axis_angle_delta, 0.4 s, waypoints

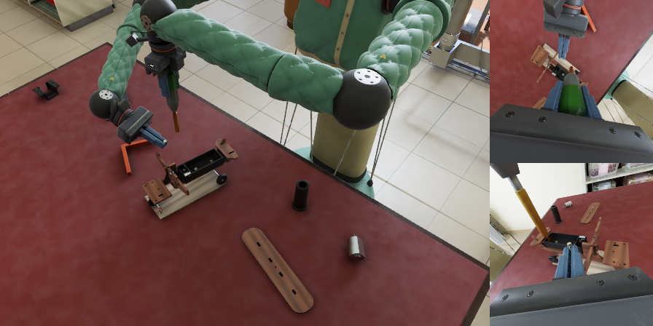R 737 -185 153, -22 91 -35, 97 24 1, 3. L 690 -166 338, 1 0 -100, -98 -21 -1, 33. Camera 1254 583 1057, -51 -44 -74, -65 76 0

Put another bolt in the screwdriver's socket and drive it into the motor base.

right position: -4.4 -5.7 -0.9; rotation: 0.95 0.27 -0.16 9.1; gripper: 0.0
left position: -1.3 -6.9 -0.1; rotation: -0.79 -0.59 -0.19 0.2; gripper: 2.0
